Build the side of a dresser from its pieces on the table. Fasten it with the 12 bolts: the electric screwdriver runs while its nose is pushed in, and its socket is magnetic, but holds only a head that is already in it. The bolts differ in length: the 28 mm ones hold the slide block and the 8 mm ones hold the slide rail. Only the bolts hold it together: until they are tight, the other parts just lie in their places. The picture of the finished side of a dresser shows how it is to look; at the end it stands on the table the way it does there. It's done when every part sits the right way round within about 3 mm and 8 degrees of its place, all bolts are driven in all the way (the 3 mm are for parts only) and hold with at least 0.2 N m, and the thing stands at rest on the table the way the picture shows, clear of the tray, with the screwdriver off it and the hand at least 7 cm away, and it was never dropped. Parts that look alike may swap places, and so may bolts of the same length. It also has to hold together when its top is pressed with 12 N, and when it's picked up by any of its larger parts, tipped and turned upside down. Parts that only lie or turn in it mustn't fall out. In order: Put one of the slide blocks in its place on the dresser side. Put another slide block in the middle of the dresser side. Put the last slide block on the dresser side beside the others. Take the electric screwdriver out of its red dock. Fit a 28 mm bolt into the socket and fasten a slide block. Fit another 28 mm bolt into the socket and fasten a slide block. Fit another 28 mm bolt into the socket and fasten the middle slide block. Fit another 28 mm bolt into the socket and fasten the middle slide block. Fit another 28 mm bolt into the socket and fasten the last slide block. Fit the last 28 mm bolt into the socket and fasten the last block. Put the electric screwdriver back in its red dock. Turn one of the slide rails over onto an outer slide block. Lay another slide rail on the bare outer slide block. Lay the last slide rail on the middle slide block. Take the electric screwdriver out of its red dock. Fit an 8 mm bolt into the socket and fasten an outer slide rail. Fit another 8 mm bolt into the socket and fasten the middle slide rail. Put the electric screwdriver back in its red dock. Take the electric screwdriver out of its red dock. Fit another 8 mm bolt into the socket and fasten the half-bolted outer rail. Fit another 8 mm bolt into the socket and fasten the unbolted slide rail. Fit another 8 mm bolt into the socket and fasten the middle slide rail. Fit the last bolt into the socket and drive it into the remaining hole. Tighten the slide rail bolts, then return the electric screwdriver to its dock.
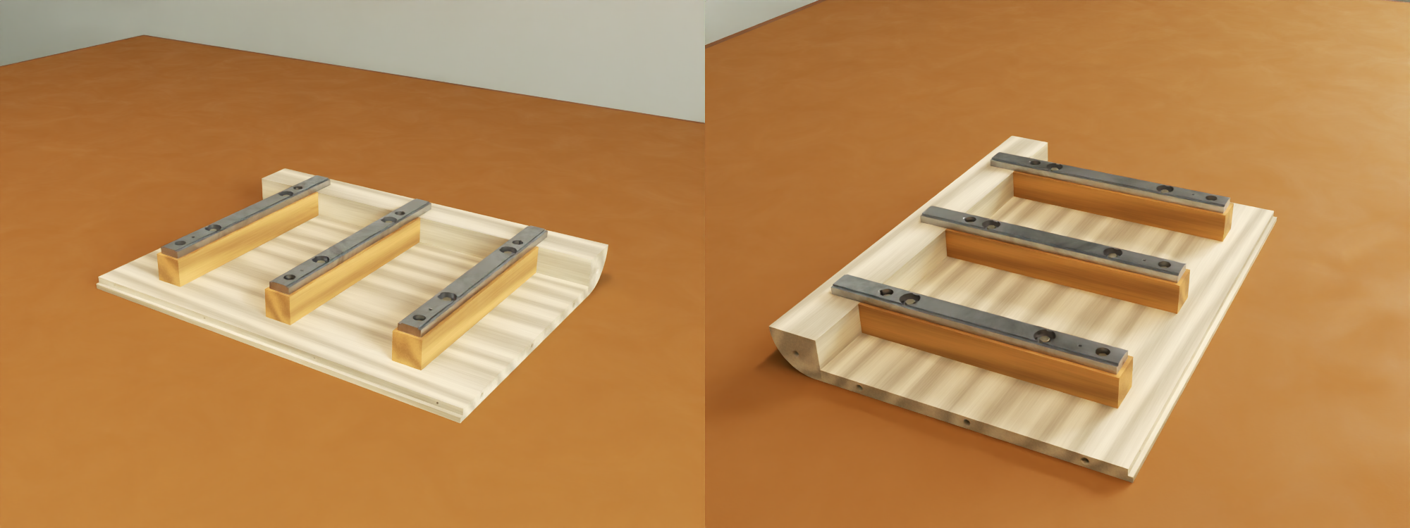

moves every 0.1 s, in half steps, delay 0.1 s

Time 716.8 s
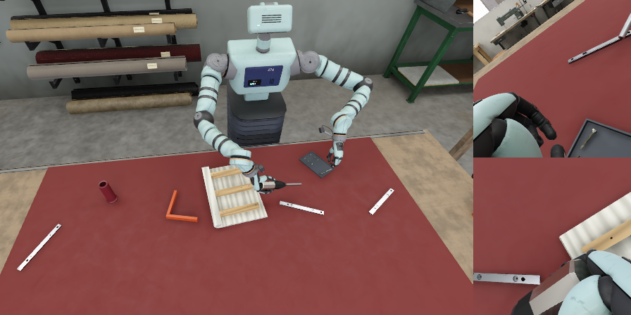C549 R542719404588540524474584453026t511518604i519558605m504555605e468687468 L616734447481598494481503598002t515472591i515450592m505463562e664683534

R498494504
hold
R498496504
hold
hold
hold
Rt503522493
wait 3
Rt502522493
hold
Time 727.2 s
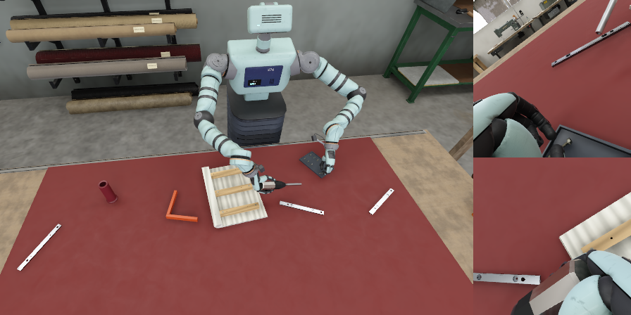C549 R542719404588540524474584453026t511518604i519558605m504555605e468687468 L608743442481598489487509599002t515472590i515450591m505463562e659694530

L500486504
Rm500489495 L505478504502500501500
L516466509506500501500
L529460513509500500500
L533462515511500500500
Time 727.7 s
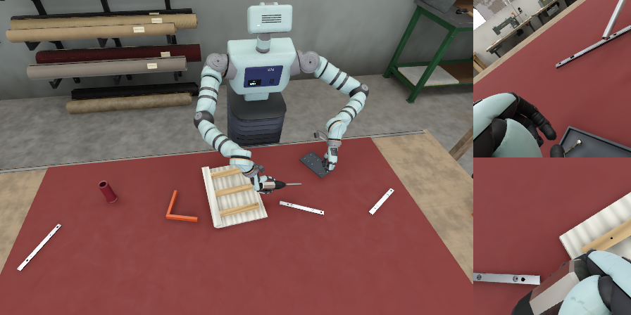C549 R542719404588540524474585453025t511518604i519558605m503555605e468687468 L611738444481598492486506599002t515472590i515450591m505463562e660690531

L527470512510500502500
L516482507
L505492504
hold
hold
hold
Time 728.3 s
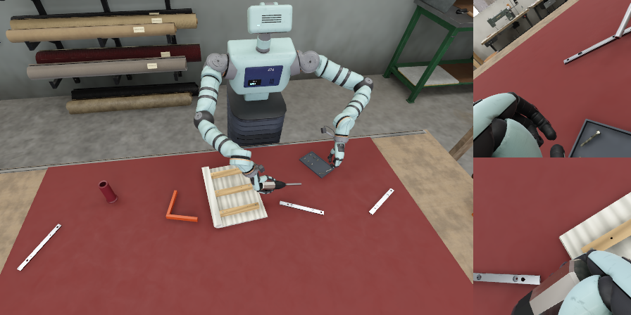C549 R542719404588540524474584453025t511518604i519558605m503555605e468687468 L616734446480598497487500599002t515472590i515450591m505463562e664682533

hold
Rm501490496
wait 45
R495488506497496501500t503522494 L499496502500504500500
R491480509497492503500 L497496501500508500500
R484466515494486508500 L497496501500516500500
R478452521491478511500 L497496501501524498500
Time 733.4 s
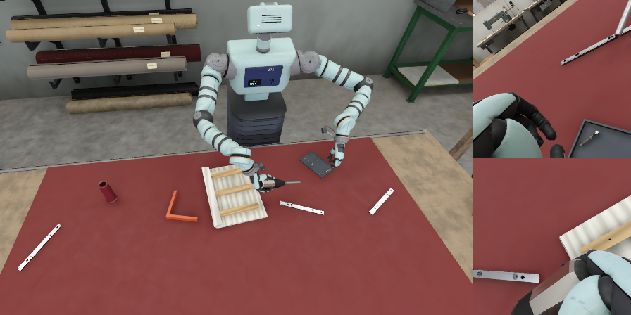C549 R541717405586543527474583451026t511518604i519558605m504555605e467686468 L616734445480598498491500600002t515472590i515450591m505463562e664682533

R473446525488472512500 L498494499501532498500
R468444527485470513500 L497494497500536500500
R466452526484470515500 L496496498502536501500
R465460524484470515500 L496496498502536501500
R465464524484470515500t502522493 L496496498500536500500
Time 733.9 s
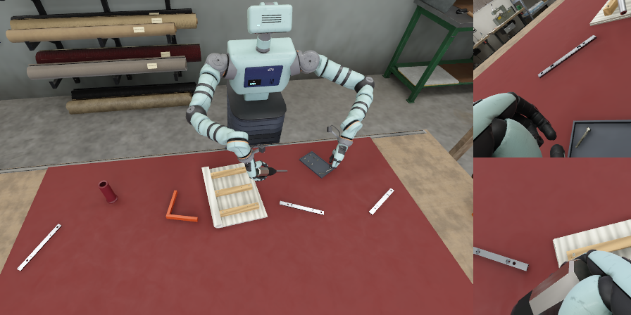C549 R533705412571558541479572434026t511518604i519558605m504555605e461679467 L615734445481598506522498597002t515472590i515450591m505463562e663680531

R466468526484470515500 L496498498500536500500
R469470530484470515500 L498496499500538500500
R471472531483470514500 L498496499501538498500
R471472531483470514500 L498496499501536498500
R468470532483472514500 L499496497501536498500
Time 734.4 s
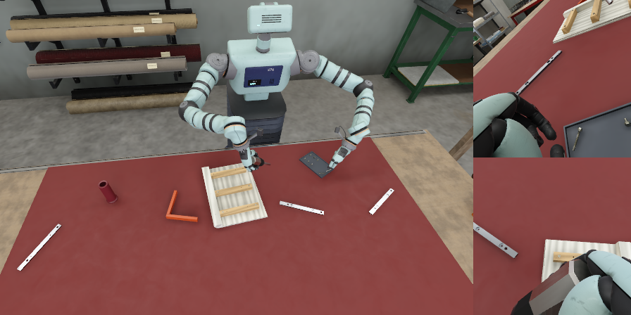C549 R524699419549574546489558419025t510518604i519558605m504555605e453675468 L615734444484598513555498584002t515472590i515450591m505463562e661682527

R468470532481472513500 L496496498500536500500
R470472533482472511500t503522494 L496496500500536500500
R466474535482472511500 L498496499501536498500
R466474537479472512500 L496496498501536498500
R466478537477472512500 L496496500501536498500
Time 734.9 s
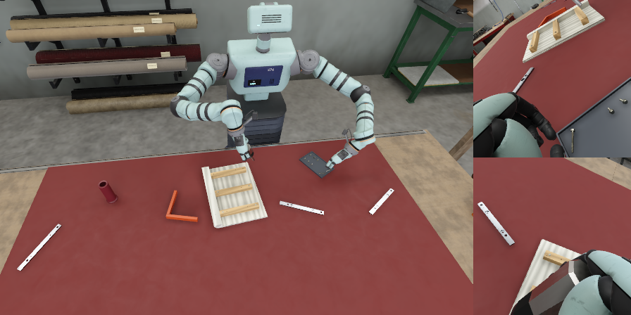C549 R515693428528587541506541409025t510518604i519558605m504555605e444671471 L615734444490598518580497560002t515472590i515450591m505463562e657685519

R466480535477474512500e470504517 L497496501501536498500
R467478534478474510500 L497496501501536498500
R465472533478474510500 L496496500501536498500
R465468535476474509500t504523493 L496496498499536497500
R466468535476474509500 L498494499499536497500
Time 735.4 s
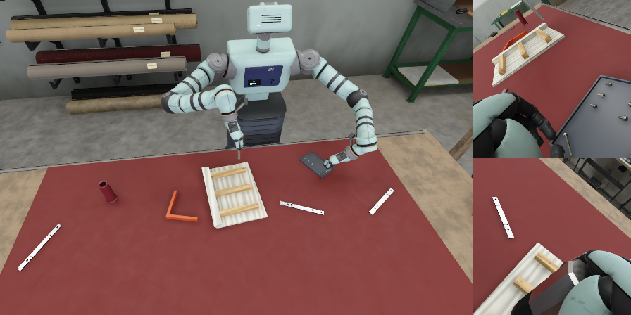C549 R506688436510596525526522406025t510518604i519557605m504555605e434670477 L615734443498598521596496529002t515472590i515450591m505463562e650685511

R466466537474476508500 L496494500501536498500
R466466537475476506500 L496496500501536498500
R469470530480474506500 L498498499499536497500
R477478522486472507500e483512519 L498496499499536497500
R486490516494470508500 L497496501501536498500
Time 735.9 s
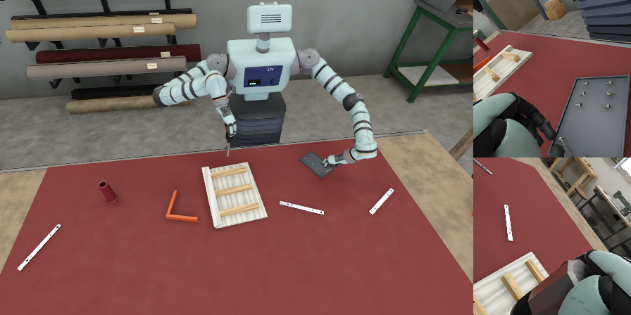C549 R497681444499600504547504412025t511518604i519557605m504554605e424669486 L615734443506598520600495494002t515472590i515450591m505463562e643684502

R496502509500468509500 L497496501501538498500
R502508505504468511500m500491496 L497496501499538497500
R503508503506466511500 L497496501499536497500
R505508502505466513500t502523493 L497496501499534497500
R507510503503466512500e522518481 L497496503498536499500
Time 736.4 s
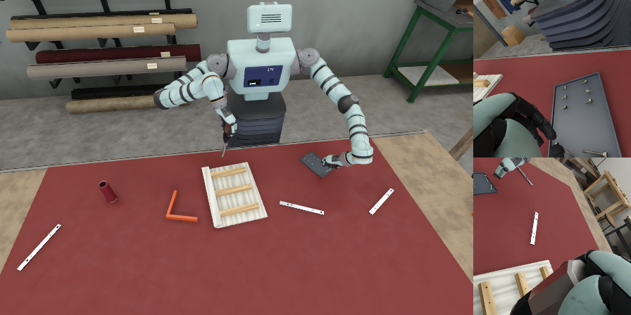C549 R496684446489599503571510431025t511518604i519557605m503554605e424672486 L614733442514598516591494460002t515472590i515450591m505463562e634682495

R507508503501466512500 L498498504500532500500
R507508503501466512500 L499496502501524498500
R505508502501466513500 L499494502499516497500
R506510505499466513500 L498496504498508499500
R506508505499466513500 L499498506500504500500
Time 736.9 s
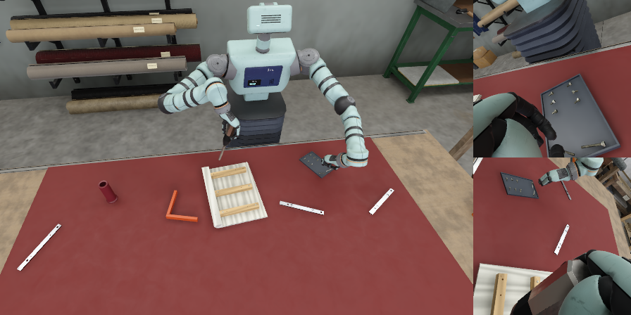C549 R497688446476597499588521457025t511518604i519557605m503554605e429675482 L614733441518598512580493440002t515472590i515450591m505463562e628681491

R506508505499466513500e521514488
R506508505497466512500
R506510505497466512500
R506508505497468512500 L498496504
R508504506495466511500
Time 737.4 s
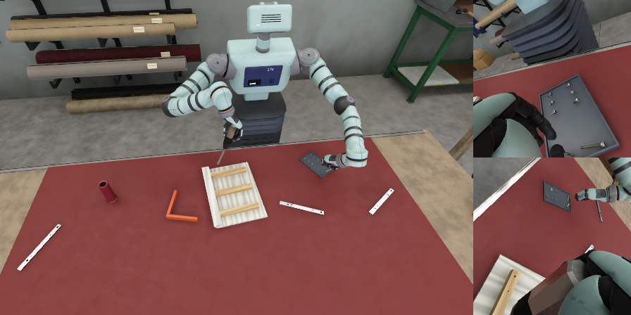C549 R498691446467594488594531487025t511518604i519557605m503554605e433678480 L614734442518598512579493439002t515472590i515450591m505463562e628681491

R506502507493466510500
R504502506493466510500
R506504507495466511500e518514490 L500496504
R506504507493466510500
R506504507493466510500
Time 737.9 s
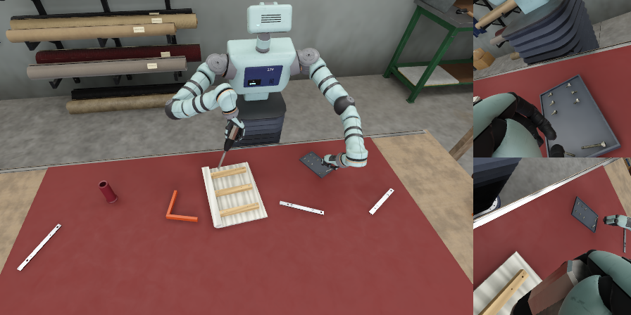C549 R500694446465589470589541518025t511518604i519558605m503554605e437680477 L614734441518598512579493439002t515472590i515450591m505463562e628681491

R506504507491466509500
R504506506492466507500
R502506505492466507500
R502504505490466507500e511522500
R502504505490466507500
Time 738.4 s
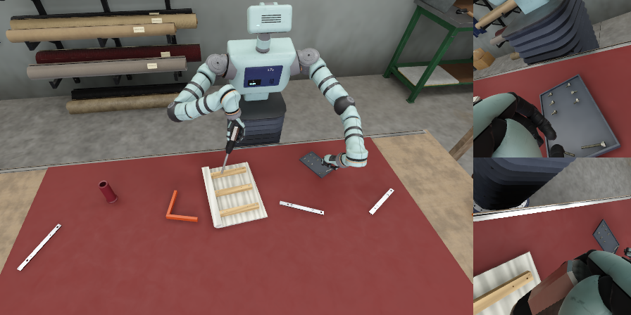C549 R501696447470584454577549540025t511518604i519558605m503554605e439682477 L614733441518598512579493439002t515472590i515450591m505463562e628681491

R502504505490466507500e501508503
R503504508490466507500
R501506507489466506500t502522493 L500496504
R501508507489466504500
R502508505489466504500e499522508
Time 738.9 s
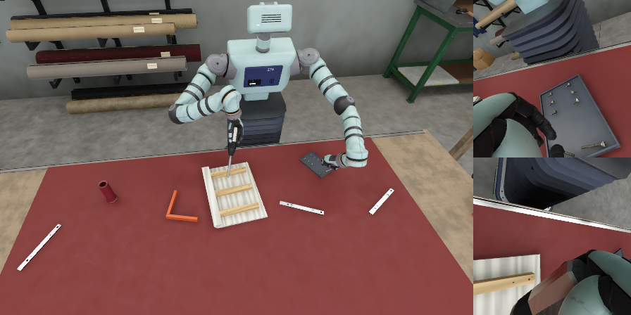C549 R502699447484577438558558557025t511518604i519558605m503554605e439686478 L614733441518598512579493439002t515472590i515450591m505463562e628681491

R500508504489466504500e496518509
R500508504488466503500
R501508507488466501500
R501508507488466501500e501528513
R500506504488466501500e496522514
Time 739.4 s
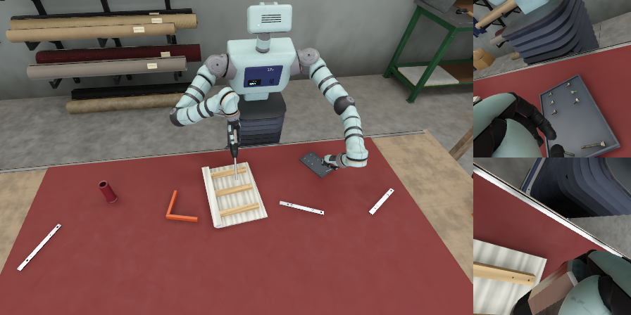C549 R503702447504570429536566567025t511519604i519558605m503554605e439693482 L614733441518598512579493439002t515472590i515450591m505463562e628681491

R499506502489466500500
R499506502489466500500
R500508504489466500500
R502508505489466500500t501522494e500528520
R502510505487466499500e497526521
